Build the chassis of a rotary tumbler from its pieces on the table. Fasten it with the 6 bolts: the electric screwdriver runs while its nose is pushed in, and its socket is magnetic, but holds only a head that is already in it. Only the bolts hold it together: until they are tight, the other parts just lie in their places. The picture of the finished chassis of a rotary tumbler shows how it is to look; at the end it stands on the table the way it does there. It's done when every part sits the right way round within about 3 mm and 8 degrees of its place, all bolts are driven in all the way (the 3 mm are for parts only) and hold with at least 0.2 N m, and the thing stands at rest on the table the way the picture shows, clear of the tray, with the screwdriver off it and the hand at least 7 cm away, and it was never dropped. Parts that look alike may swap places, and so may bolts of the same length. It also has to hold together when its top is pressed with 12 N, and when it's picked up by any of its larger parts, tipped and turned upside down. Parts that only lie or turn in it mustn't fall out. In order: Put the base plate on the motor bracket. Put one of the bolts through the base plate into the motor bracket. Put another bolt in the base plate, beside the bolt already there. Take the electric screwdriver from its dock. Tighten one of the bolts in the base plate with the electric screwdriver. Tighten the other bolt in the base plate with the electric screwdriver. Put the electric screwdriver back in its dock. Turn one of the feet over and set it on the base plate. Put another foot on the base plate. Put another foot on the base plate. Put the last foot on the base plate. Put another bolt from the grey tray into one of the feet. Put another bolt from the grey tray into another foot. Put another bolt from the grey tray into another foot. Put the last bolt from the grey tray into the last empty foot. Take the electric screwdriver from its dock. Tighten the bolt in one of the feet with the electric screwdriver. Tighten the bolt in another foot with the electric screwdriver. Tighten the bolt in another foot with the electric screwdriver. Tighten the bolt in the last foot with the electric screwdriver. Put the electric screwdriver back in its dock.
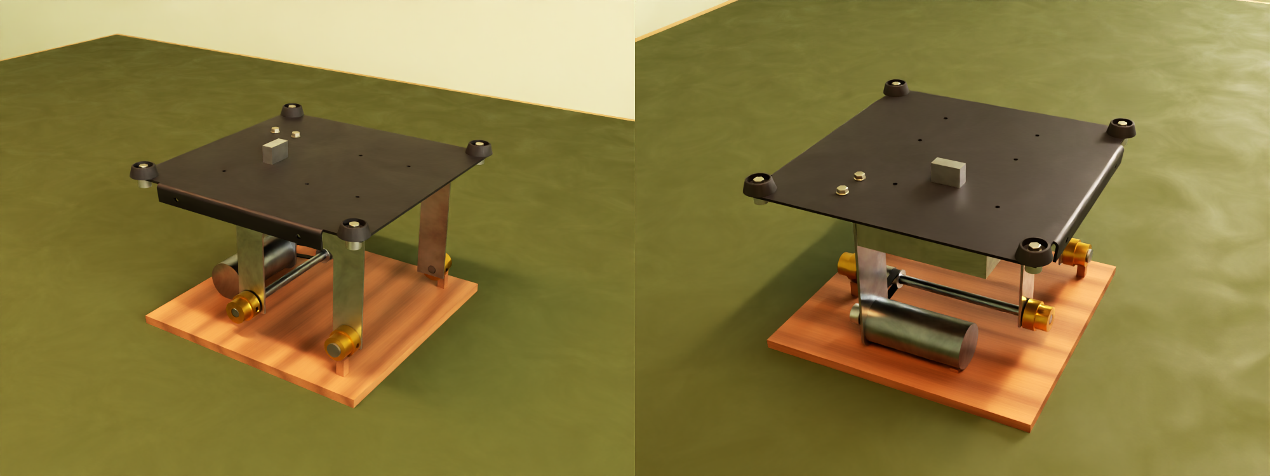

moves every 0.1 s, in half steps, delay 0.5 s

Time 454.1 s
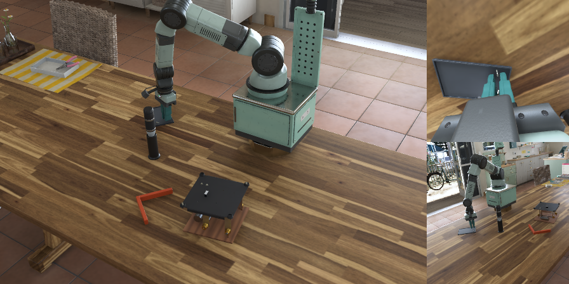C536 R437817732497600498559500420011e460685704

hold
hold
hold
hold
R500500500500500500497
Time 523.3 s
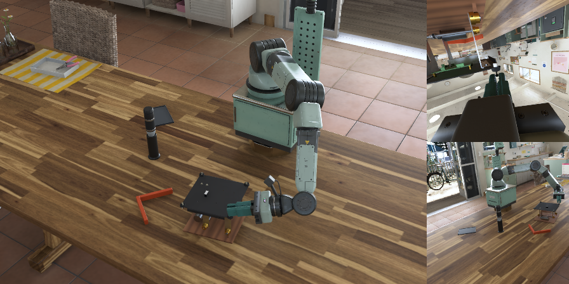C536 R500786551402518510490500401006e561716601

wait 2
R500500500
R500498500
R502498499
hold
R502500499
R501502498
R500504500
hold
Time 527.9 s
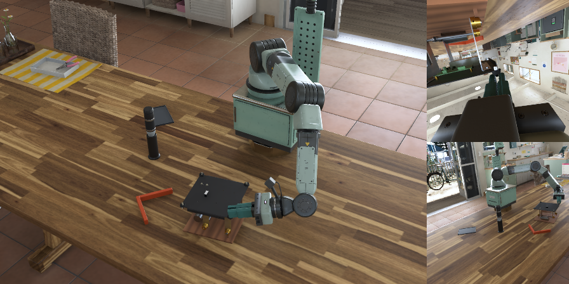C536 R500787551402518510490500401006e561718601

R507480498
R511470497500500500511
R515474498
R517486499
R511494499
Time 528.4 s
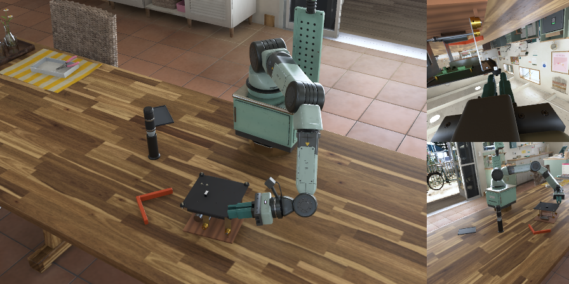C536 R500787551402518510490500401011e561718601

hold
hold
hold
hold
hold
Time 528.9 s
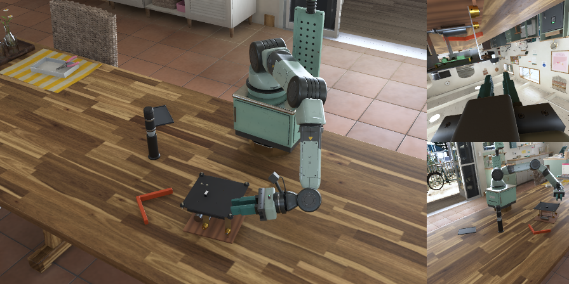C536 R503782550402518510490500401022e563714602

hold
hold
hold
hold
hold
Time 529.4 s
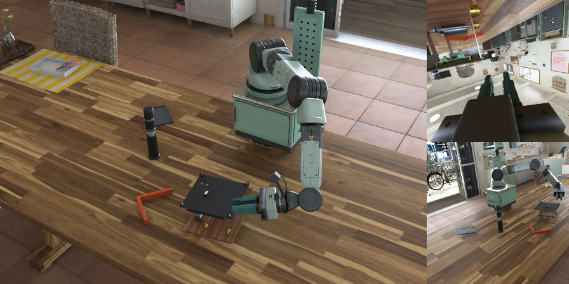C536 R504782550402518510490500401022e563714602

hold
hold
hold
hold
hold
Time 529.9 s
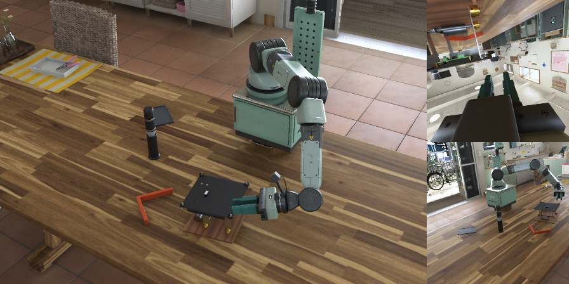C536 R504782550402518510490500401022e563714602

hold
hold
hold
hold
hold
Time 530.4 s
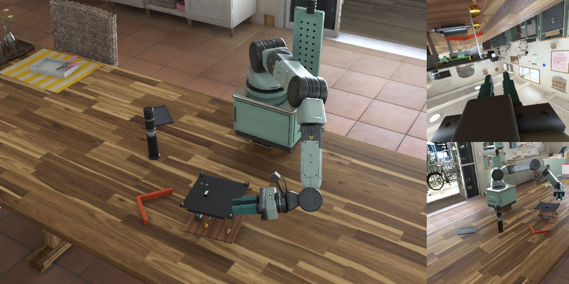C536 R504782550402518510490500401022e563714602

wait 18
R498494501
R491478508499504498500
R477464520498512493505
R459460540498520487500
R445458556497528482500
R437456571496536480500
R437454577494540479503
R438454579492540479500
R439456582490540478500
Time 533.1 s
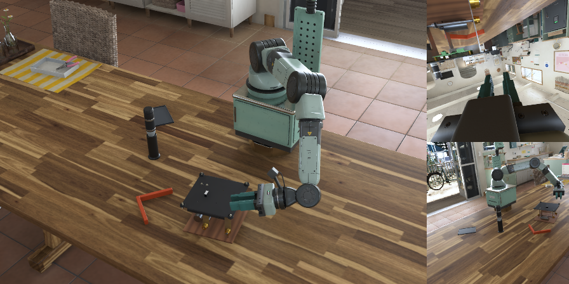C536 R501778552403520514486500401022e562709603

R442462581487540479500
R439462584485544481506
R443468583483544480500
R445472584481546480503
R448478582479548481500
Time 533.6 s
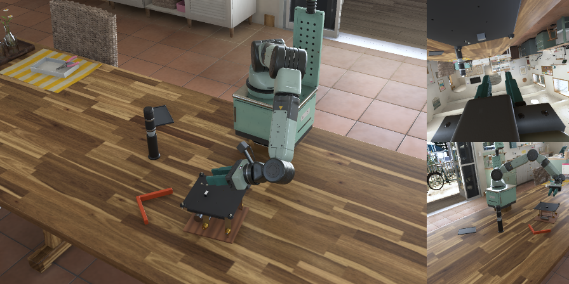C536 R485765571417539541456500410030e546689607

R446484582476550484503
R448492582475550486500
R450496583474548488504
R456496581474548490500
R459494586471550493503
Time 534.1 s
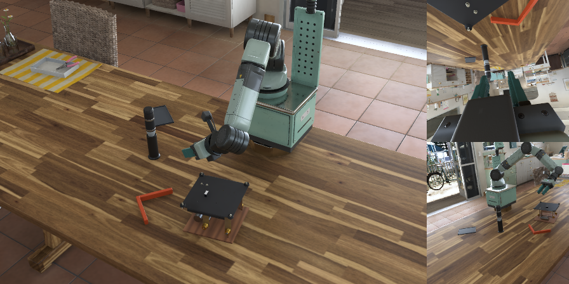C536 R470756593447559561424500435039e528672617

R464496585470548495500
R462498584470548497503
R461502580470548501500
R459506579472550504504
R458510577471550506500
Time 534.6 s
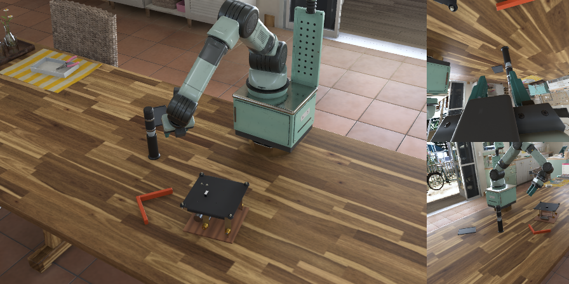C536 R456754616484579560403500475046e511662631

R454510576472548508503
R452512575474546511500
R452514575475546513503
R456512574478544516500
R464510569481540515500
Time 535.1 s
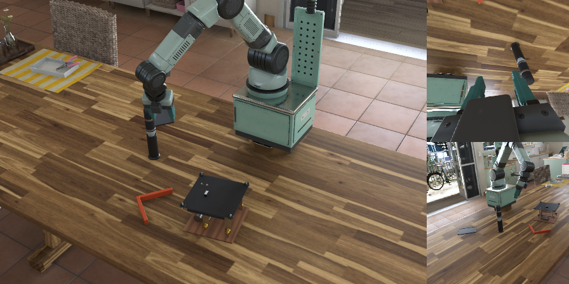C536 R446754638508593537402500521056e501654649

R472510558486532512500
R480512544491524510500
R487514528494514506500
R493514515496508505505
hold
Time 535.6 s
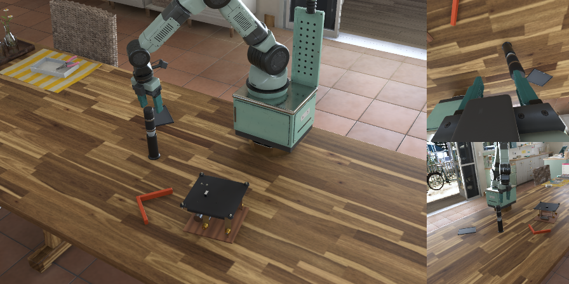C536 R434758659507599509421500561062e494651664

R500504500
hold
R500500500500500500497
hold
hold
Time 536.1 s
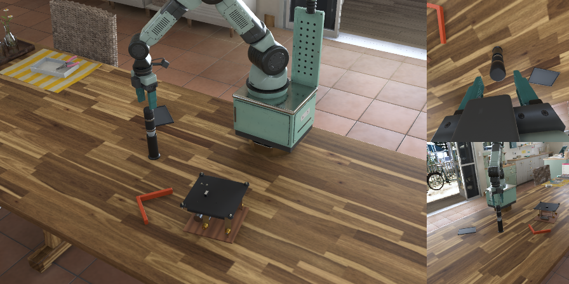C536 R429761670500600500435500576062e492650670

hold
hold
hold
hold
hold
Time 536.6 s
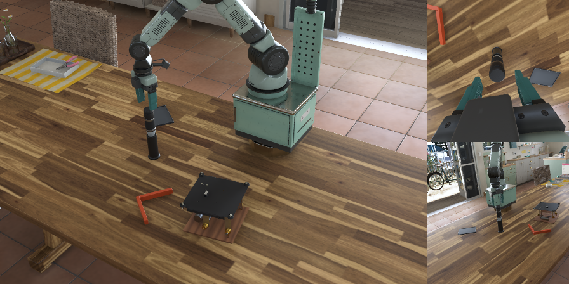C536 R429761670499600500435500576064e492650670

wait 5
R500500500500500500494
R500516500
R499538498500500500490
R501558498
R500568500500500500497
R499568502
R501558498
R501546498
R500530500
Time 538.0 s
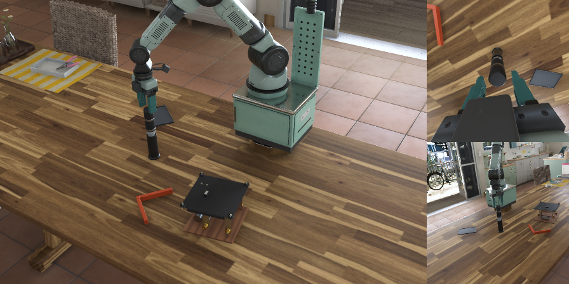C536 R429767669499600500435500576054e490652670

R500518500
R500506500500500500503
hold
hold
R500500500500500500496
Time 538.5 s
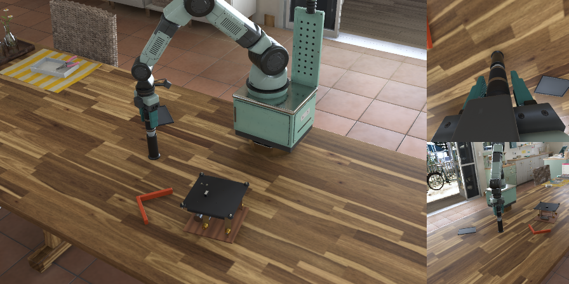C536 R429782669500600500435500576051e481660668

hold
hold
hold
hold
hold
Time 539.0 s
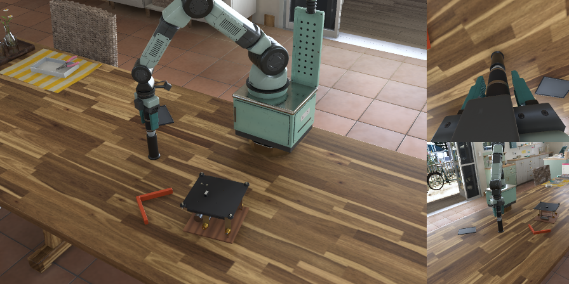C536 R429783669500600500435500576054e480661668

R500500500500500500460
R500500500500500500460
R500500500500500500460
hold
R499500502500500500490
R499500502502500501490
R499500502502500501490
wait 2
